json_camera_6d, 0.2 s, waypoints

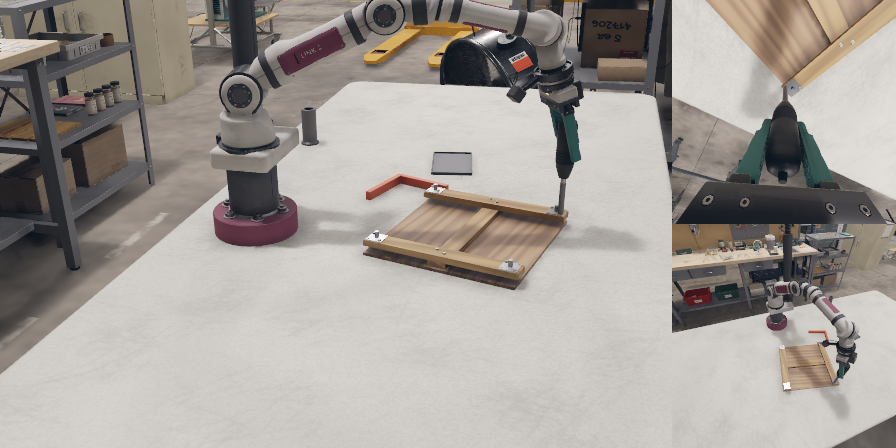R 442 -138 1474, 31 84 45, -21 -40 89, 36. Camera 1419, -4 -91 -41
{"arm": {"position": [0.442, -0.138, 1.474], "rotation": [-0.928, 0.369, -0.052, -0.210, -0.402, 0.891], "gripper": 0.036}}

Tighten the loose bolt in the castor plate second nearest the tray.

{"arm": {"position": [0.442, -0.136, 1.475], "rotation": [-0.928, 0.368, -0.051, -0.208, -0.401, 0.892], "gripper": 0.026}}
